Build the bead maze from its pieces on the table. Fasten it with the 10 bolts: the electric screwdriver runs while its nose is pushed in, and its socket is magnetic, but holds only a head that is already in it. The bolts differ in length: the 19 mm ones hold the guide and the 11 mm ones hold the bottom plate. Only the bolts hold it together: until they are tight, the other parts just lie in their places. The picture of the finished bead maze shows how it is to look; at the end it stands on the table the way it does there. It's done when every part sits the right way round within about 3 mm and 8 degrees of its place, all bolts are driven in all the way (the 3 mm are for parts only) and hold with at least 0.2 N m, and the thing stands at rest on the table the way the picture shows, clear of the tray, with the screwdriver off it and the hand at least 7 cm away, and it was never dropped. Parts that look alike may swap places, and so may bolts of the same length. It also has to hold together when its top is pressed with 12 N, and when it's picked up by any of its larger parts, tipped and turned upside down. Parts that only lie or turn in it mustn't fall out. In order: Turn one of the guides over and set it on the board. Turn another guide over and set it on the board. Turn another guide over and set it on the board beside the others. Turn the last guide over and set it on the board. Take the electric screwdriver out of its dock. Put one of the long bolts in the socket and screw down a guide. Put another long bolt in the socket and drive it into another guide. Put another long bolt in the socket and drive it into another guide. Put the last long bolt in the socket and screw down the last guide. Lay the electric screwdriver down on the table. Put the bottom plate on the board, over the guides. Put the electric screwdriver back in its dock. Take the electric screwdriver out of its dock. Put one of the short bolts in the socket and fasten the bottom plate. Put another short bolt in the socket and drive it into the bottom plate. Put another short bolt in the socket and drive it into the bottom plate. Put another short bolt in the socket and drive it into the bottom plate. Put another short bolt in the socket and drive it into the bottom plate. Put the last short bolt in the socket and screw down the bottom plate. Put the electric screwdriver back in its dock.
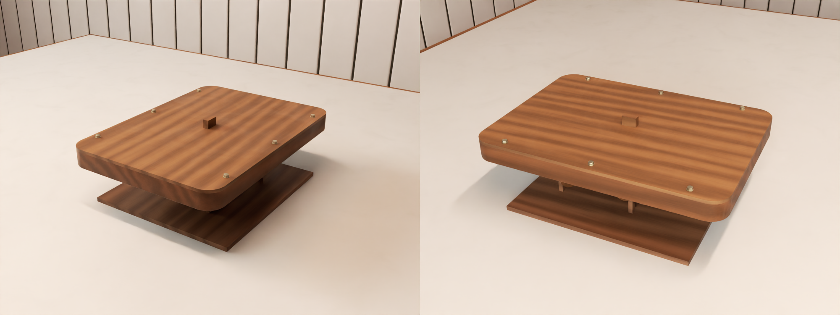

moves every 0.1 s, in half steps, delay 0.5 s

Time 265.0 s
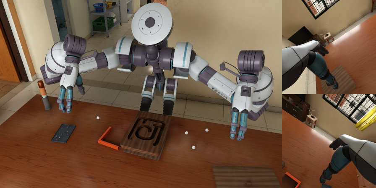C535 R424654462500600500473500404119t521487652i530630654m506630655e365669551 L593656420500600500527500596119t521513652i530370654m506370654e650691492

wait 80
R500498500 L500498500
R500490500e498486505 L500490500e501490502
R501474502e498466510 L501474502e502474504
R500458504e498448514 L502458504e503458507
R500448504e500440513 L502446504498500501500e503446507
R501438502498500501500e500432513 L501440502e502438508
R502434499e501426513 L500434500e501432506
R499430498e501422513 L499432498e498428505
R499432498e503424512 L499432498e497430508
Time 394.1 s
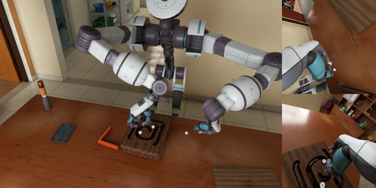C535 R497710478499600500403499475010t524537633i526580636m509554592e432609531 L578717475450574545414455478002t524459634i527428635m509445581e671640510

R530492497499492478500 L506486504509490514500
R539494499499490474500 L506490504509490514500
R543494498498488468500 L506492504509490514500
R547494496499488465500 L506488504509490514500
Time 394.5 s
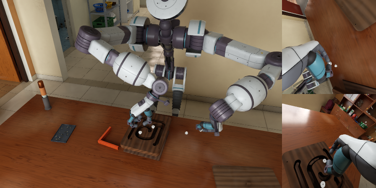C535 R498710478501600500403501474015t524533633i525583636m509554592e432609531 L579714476440565546420449469002t524459634i527428635m509445581e674640513

R547494498498488463500e462524522 L504488505509490514500
R547492498497488461500 L504488505507490514500e518502520
R548492499496488462500e460532523 L507490506507490514500
R550488499495490460500 L505482502505488515500
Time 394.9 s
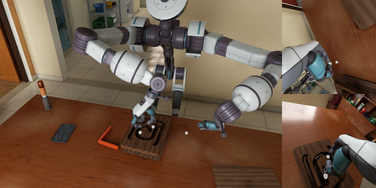C535 R505708477516599500406515469016t524533633i525584636m509554592e427611533 L580712476431557545428444460002t524459634i527428635m509445581e678641516

R549504506496490462500 L508494507508488512500
R549494501495492460500 L506486504507490514500
R550494503493492461500 L507490506507490514500
R549496506493494461500 L507490506505488515500
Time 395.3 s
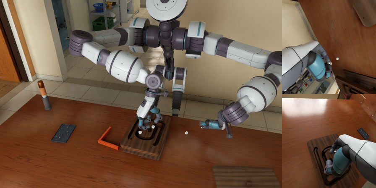C535 R516707477540592501416537461016t524533633i525584636m509554592e420616537 L580709477423547542437439452002t524459634i527428635m509445581e682643520

R548496508493494461500e471548523 L507488506504488514500
R546494509490494460500 L508486507504488514500
R544494510490496460500 L507486506505488515500
R545496512490498460500 L507488506505488515500
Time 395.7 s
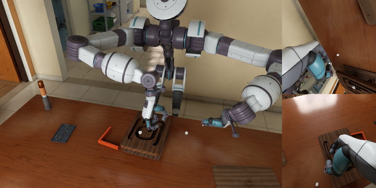C535 R527705477562578502431556454016t524533633i525584636m509554592e414624541 L581706478415538538447436445002t524459634i527428635m509445581e686643525

R544496513488498461500 L509488505503488516500
R542498514487498462500 L510488507502486514500
R540498514487500462500e484566523 L508486507502486514500
R538498515487500462500 L506486508503486516500
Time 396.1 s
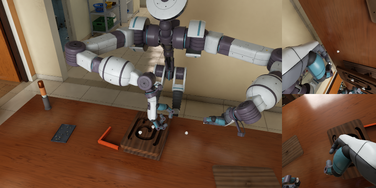C535 R538703478580560501449568447016t524533633i525584636m509554592e408634545 L582703479409528531458433439002t524459634i527428635m509445581e690643530

R537496518486502465500 L504486509503486516500
R536496516486502465500 L503486507501486515500
R535496514487502468500 L497488508500488513500
R536498512487502473500 L492490506501490513500
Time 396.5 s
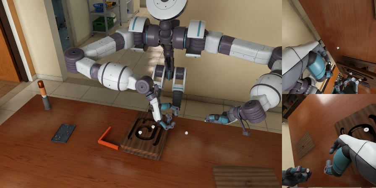C535 R547701481592538498468574441016t524533633i525584636m509554592e405646549 L584700480404518523471431434002t524459634i527428635m509445581e694643536

R541498507490504478500 L485490505502492510500
R542500505492504484500e529572504 L478492506502492508500
R541500503495502489500 L476496505501494506500
R536500501 L476500505
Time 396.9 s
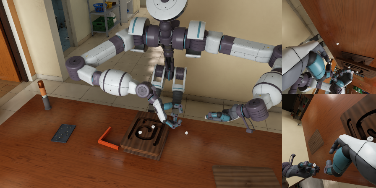C535 R555699484599515495486574434016t524533633i525584636m509554592e403661553 L584696481401507514485429431002t524459634i527428635m509445581e698644543

R527502501 L479502503
R517500499 L483500501
R508502498 L489500501
R504500500
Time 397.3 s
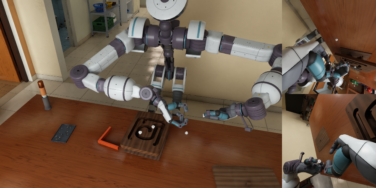C535 R563698485600502493494571429016t524533633i525584636m509554592e407677556 L580694482400501508494429430002t524459634i527428635m509445581e700644546

hold
hold
hold
hold
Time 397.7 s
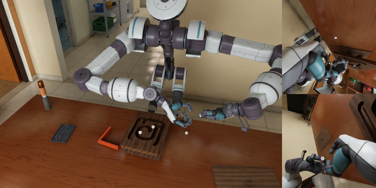C535 R568698485600500493495570429016t524533633i525584636m509554592e411682554 L576694482400500507495429429002t524459634i527428635m509445581e699644545

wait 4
R502500499
R506500495
R512498492
R521494488
R526492485
R529494486
R526496490
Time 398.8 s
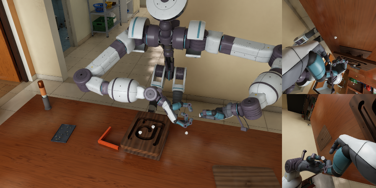C535 R568698485600500493495570429016t524533633i525584636m509554592e412683553 L576694482400500507495429429002t524459634i527428635m509445581e699644544

R522498494e519502484
R517498499
R511500499
R506500499
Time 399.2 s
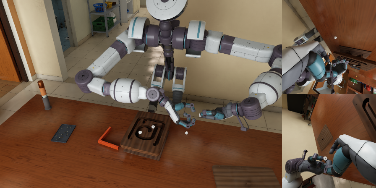C535 R572697483600500493495570429016t524533633i525584636m509554592e415683550 L576694482400500507495429429002t524459634i527428635m509445581e699644544

hold
hold
hold
hold
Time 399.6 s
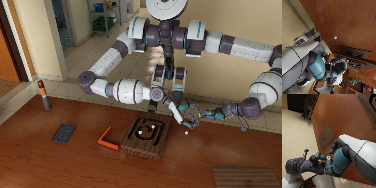C535 R577696481600500493495570429016t524533633i525584636m509554592e419684547 L576694482400500507495429429002t524459634i527428635m509445581e699644544

Rt500501500i500498500
Rt500505500i501495500
Ri501494500
hold
Lt501496498
Rt500501500
Rt500496500
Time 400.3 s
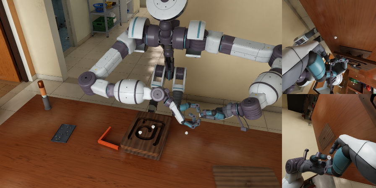C535 R578696481600500493495570429015t524533633i526583636m509554592e420684547 L576694482400500507495429429002t524459634i527428635m509445581e699644544

Rt500498499i500498499m500500499
Rt500500499i500496499m500500496
Ri500495498
Rt500502499m500500496
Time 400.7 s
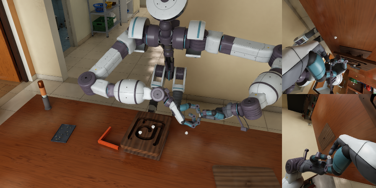C535 R578696481600500493495570429008t524538633i526578636m509554592e420684547 L576694482400500507495429429002t525459634i527428635m509445581e699644544

R502500499t500503499i500497499m500500496
Ri500498500m500500496
Rt500502500i500498500m500500496
Rt500502500i500497500m500500496
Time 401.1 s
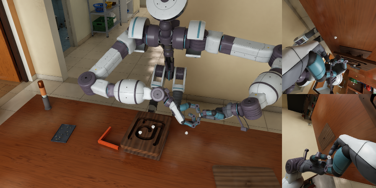C535 R578696481600500493495570429008t524537633i527575635m509554590e420684547 L576694482400500507495429429002t525459633i527428635m509445581e699644544

hold
Rt500503500m500501498
Ri501497499
Ri501496499m500501499
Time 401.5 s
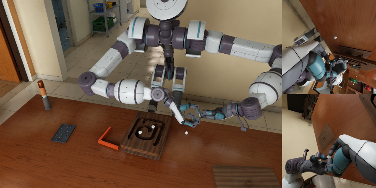C535 R578696481600500493495570429004t524539632i527572634m509554585e420684546 L576694482400500507495429429002t525459633i527428635m509445581e699644544

Li500504498
hold
Lt501497499
Lt500498499i500502499
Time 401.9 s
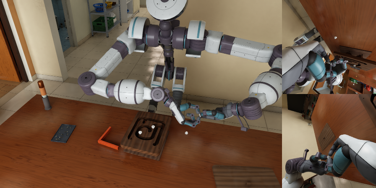C535 R578696481600500493495570429003t524540632i527572635m509555581e420684547 L576694482400500507495429429002t525459633i527428635m509445581e699644544

Lt500499500i501500500
Lt500501500i500499500
hold
Lt500502500i499498500
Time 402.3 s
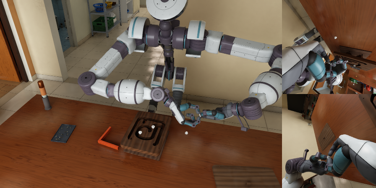C535 R578696481600500493495570429003t524540632i527571636m509555581e420684547 L576694482400500507495429429002t525459633i527428635m509445581e699644544

Lt500502500
Rt501503499 Lt500506500i499495500
Rt501504499i500496498 Lt500509500i499490500m500501505
Lt500506500i499492500m500500507
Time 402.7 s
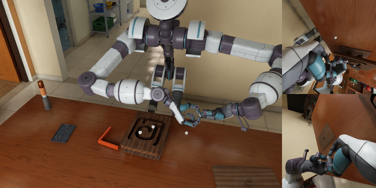C535 R578696481600500493495570429003t524540633i527571636m509555581e420684547 L576694482400500507495429429002t525460633i527428635m509445581e699644544

Lt500501500m500500508
Lm500500507
hold
hold
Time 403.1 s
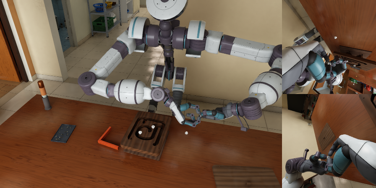C535 R578696481600500493495570429003t524540633i527571636m509555581e420684546 L576694482400500507495429429008t524464633i526424635m509445581e699644544

Lm500500501
hold
hold
hold
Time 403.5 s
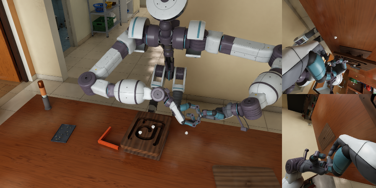C535 R578696481600500493495570429003t524540633i527571636m509555581e420684546 L576694482400500507495429429014t524467633i526418635m509446591e699644544

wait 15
Ri501495497
hold
hold
R498500501t501503499 L503500501
R496500500 L507500501
R491500500 L515500499
R487500501501500502500 L523500498
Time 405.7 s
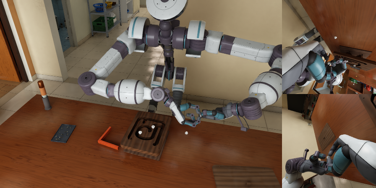C535 R578696481600500493495570429003t524540633i527571636m509555581e420684546 L576694482400500507495429429014t524466633i526418635m509446592e699644544

R484500503504500503500 L530498497
R483502501505502506500 L534496497501498497500
R485502501507502510500 L537496498506496493500t500501500i500499500
R487502501506502513500 L532494498511494490500
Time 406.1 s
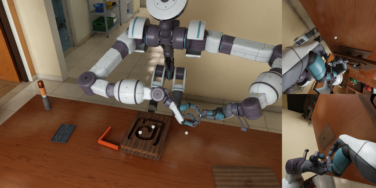C535 R578696481600500493495570429003t524540633i527571635m509555581e420684547 L577694482400500507495429429014t524466633i526418635m509446592e699644545

R489502501508502512500 L525492497514490487500
R491504500509502514500 L518490496518488483500
R494504501509500514500e501456479 L512488497521486479500
R496502502507500514500 L507488497523484478500
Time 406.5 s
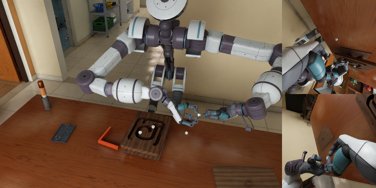C535 R575697481600503492493572431003t525540633i527571635m509555581e418682547 L582694482400501507495430429014t524466633i526418635m509446592e701643548

R496502502508502516500 L505488497522482476500
R496502502509502515500 L506488499522482476500
R496504502509502515500 L506486499524480476500
R496504500508502516500 L506486499525480477500
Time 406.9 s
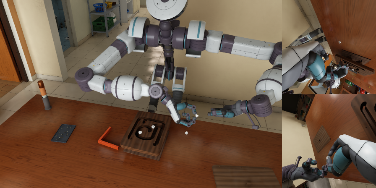C535 R572698481599511491486574435003t525540633i527571635m509555581e417676545 L588693481400509501493437422015t524467633i526417635m509446592e702642551

R496502502508502516500 L506486499523480478500
R496502502507502514500 L506488499523480478500
R495502503507502514500 L506488499522478476500
R495502503507502514500e512462483 L506486499521478479500
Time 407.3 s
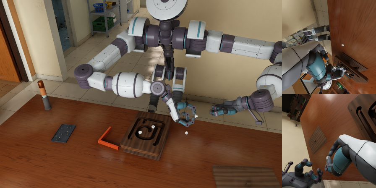C535 R571699482597522491477576439003t525540633i527571635m509555581e418668541 L589691480404526491495451413015t524467633i526417635m509446592e703641552

R495502503507502514500 L506484499521478479500
R496502500505502515500 L508486498521478479500
R495504503508502516500 L506488499521476479500
R494502501508502516500t500503499 L505488497521476479500
